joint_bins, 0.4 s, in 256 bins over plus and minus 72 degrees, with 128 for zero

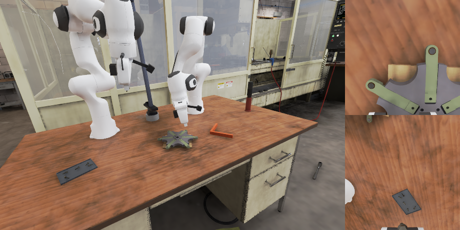R joints 15 -13 -2 127 0 76 -60, 497 -260 366, -15 -3 -99, 95 -29 -14, 8. L joints 14 14 27 142 -33 31 -49, 400 55 97, 9 15 -98, 88 -48 1, 30. Camera 1143 -393 473, -84 42 -35, 47 88 -6

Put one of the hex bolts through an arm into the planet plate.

138 139 132 130 134 125 90 0 110 114 127 143 145 118 95 97
